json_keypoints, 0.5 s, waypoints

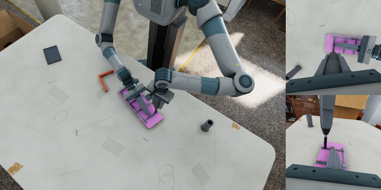R 511 289 32, 23 85 -48, 97 -26 1, 0. L 480 326 140, -1 0 -100, 0 -100 0, 37. Base. Camera 890 502 1056, -39 -26 -88, -60 80 3
{"right": {"points": [482.8, 187.7, 88.8, 501.2, 292.0, 31.5, 520.5, 286.8, 31.7]}, "left": {"points": [481.1, 325.4, 259.7, 480.0, 297.2, 139.6, 480.3, 354.1, 139.7]}, "base": [0.0, 0.0, 0.000]}

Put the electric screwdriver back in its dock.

{"right": {"points": [482.2, 187.3, 84.6, 500.2, 290.4, 25.0, 519.5, 285.2, 25.2]}, "left": {"points": [481.1, 325.1, 272.1, 480.1, 315.0, 152.1, 480.2, 335.5, 152.1]}, "base": [0.0, 0.1, 0.000]}
